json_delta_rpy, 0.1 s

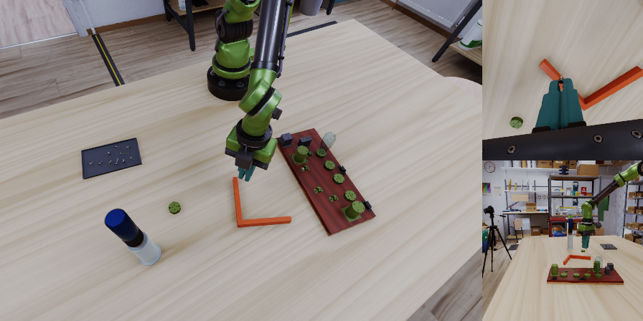R 385 -183 88, 3 -4 -100, 81 58 0, 5. Camera 622 -380 588, -45 34 -83, 52 85 7

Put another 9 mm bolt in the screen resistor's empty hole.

{"arm": {"position": {"x": 3.9, "y": 11.7, "z": 0.4}, "rotation": {"roll": -0.1, "pitch": 0.0, "yaw": 6.8}, "grip": 0.06}}
